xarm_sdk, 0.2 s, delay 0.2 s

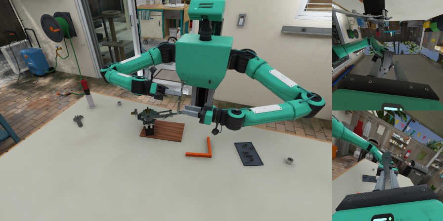R 529 -8 1085, 0 100 0, 80 0 59, 14. L 557 34 1026, 0 -100 -1, 98 0 21, 39. Base. Camera 1177 195 1510, -73 -31 -61, -37 93 -3
right.set_servo_cartesian([529.0, -8.3, 1084.7, 90.0, -53.6, 179.9])
right.set_gripper_position(111)
left.set_servo_cartesian([556.6, 34.5, 1025.9, 91.7, 77.9, 1.4])
left.set_gripper_position(303)
base.move(0.0, 0.0, 0.0)

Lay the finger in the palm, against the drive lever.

right.set_servo_cartesian([520.5, -11.1, 1074.1, 99.9, -53.8, 172.0])
right.set_gripper_position(58)
left.set_servo_cartesian([546.2, 92.7, 1025.7, 117.5, 76.3, 26.8])
